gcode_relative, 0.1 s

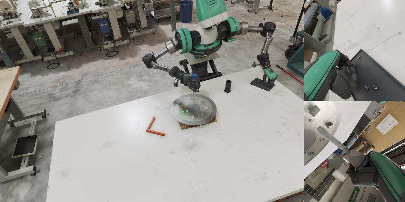R 594 -313 199, 99 -9 -7, 8 98 -17, 0, tips 35 64 103, 20 37 69, 5 36 69, -9 32 65, -21 30 62. L 532 292 -1, 0 0 -100, -98 -21 0, 0, tips 18 -39 106, 19 -52 108, 6 -43 66, -10 -40 59, -21 -40 53. Base. Camera 1561 -770 1064, -75 12 -66, 26 96 -13

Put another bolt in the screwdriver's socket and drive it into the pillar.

T1 G91 G1 X2.4 Y6.4 Z4.3 A0.7 B0.6 C0.2 S0.0
T2 G91 G1 X0.2 Y-1.8 Z5.0 A0.3 B-0.1 C-1.2 S0.0
T2 M100 (ring) 0.1 -0.9 -1.2
T2 M100 (little) -0.2 -0.7 -1.4
